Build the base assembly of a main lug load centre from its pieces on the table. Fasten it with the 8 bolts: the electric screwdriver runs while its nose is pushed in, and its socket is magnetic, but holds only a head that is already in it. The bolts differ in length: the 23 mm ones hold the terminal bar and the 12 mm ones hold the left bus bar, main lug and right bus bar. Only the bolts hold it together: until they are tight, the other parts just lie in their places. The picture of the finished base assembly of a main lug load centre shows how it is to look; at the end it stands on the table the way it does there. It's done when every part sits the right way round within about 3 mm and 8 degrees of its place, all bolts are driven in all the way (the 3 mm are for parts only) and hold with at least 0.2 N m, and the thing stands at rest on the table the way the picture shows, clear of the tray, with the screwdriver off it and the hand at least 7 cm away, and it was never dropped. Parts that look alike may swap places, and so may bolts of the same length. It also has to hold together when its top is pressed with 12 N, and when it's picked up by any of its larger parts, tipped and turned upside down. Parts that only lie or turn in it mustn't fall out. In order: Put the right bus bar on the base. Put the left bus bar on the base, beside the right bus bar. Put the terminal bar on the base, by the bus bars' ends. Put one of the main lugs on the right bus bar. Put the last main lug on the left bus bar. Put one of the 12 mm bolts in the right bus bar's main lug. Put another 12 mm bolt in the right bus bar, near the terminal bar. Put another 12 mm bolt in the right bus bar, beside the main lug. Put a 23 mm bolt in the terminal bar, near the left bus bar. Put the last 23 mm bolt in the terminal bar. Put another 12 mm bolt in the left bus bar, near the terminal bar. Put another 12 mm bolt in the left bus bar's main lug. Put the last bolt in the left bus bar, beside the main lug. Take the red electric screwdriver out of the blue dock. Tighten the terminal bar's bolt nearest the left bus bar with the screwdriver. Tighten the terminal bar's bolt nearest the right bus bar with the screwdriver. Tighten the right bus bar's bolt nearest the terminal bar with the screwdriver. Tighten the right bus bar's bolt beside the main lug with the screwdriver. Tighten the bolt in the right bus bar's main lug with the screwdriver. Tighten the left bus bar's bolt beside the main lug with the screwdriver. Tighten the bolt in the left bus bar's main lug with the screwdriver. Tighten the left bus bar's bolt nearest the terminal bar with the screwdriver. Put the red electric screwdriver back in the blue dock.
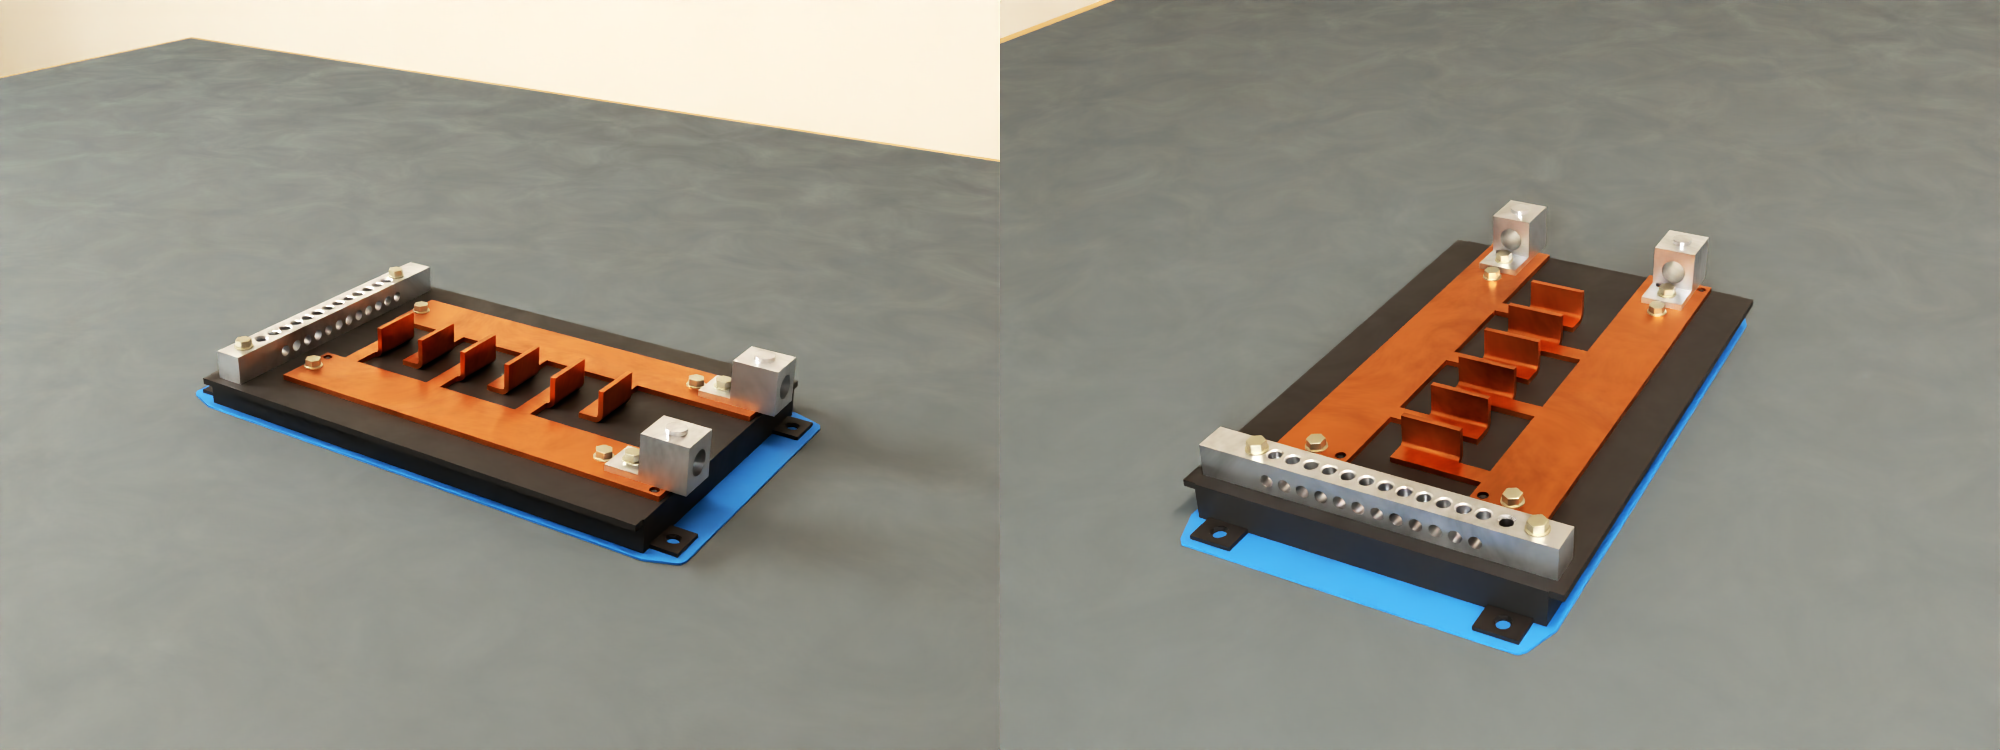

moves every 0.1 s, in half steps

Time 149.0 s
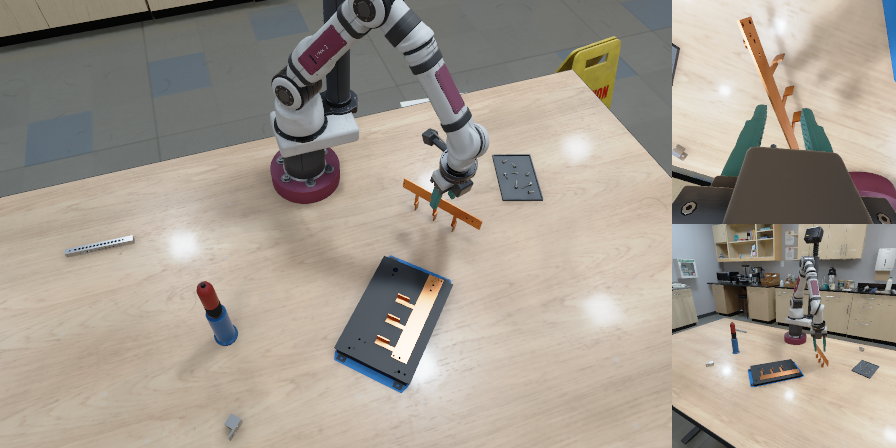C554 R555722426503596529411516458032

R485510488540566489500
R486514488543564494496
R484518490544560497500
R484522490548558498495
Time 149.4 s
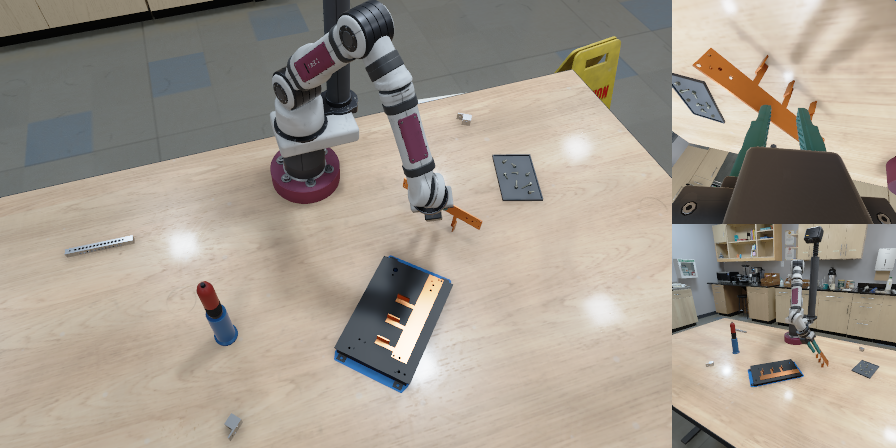C554 R551726424526581552404525510023

R486524490551556501500
R488526491553552503493
R491530494550544504500
R495532497544536505500
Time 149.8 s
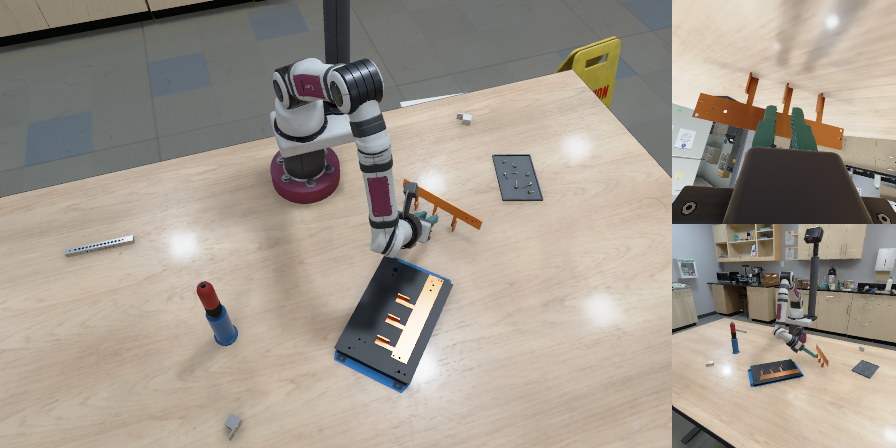C554 R549732422547559566415510551016

R500530502534528504500
R503524505524518504500
R504516507512508503500
R505508505504504501500
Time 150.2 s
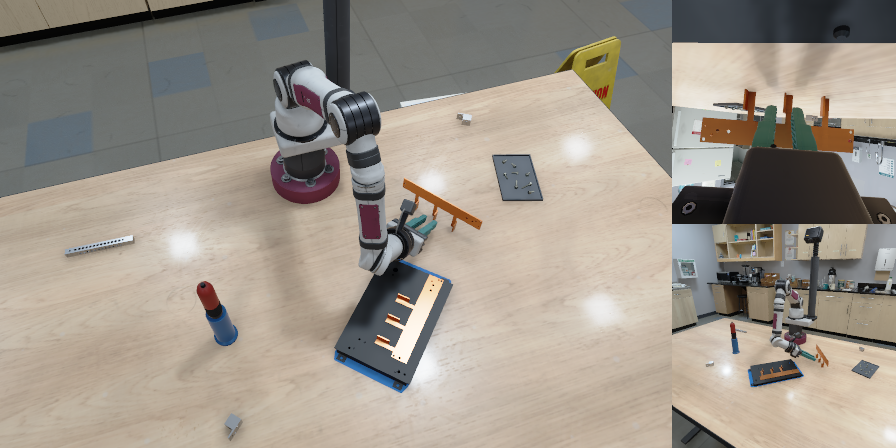C554 R550736424553549569421499561016

R503504503
hold
hold
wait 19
R501500502
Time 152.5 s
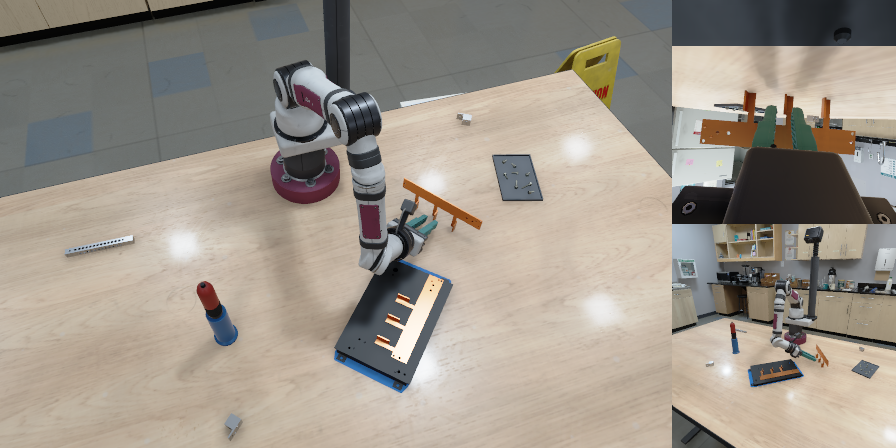C554 R550737424554549569421500562016

R502502507
R505508514
R510514517
R512514517
